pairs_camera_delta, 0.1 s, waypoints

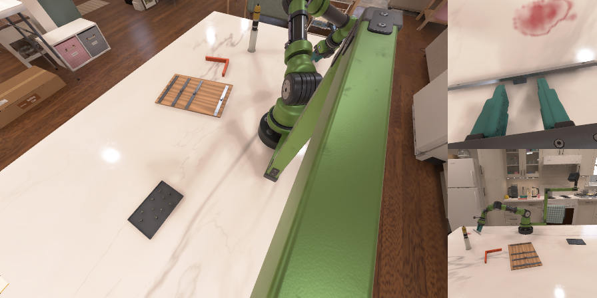R 483 -486 868, -13 7 99, 96 -25 15, 40. Camera 530, 0 -50 -87

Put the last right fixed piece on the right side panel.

position x=-5 y=-15 z=+9 rotation rx=-0.4 ry=+0.2 rz=-0.1
